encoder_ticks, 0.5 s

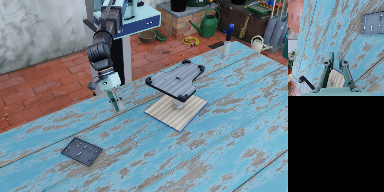R joints 37 89 84 84 23 -62 17, 678 -380 192, 57 1 -83, -72 -50 -49, 13. Torso joints 665. Base. Camera 1348 -706 878, -63 42 -65, 55 83 0
2473,3056,84,84,2312,1342,2240,13,665,0,0,2048

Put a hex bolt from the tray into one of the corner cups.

2481,3048,92,92,2275,1316,1981,13,665,0,0,2048
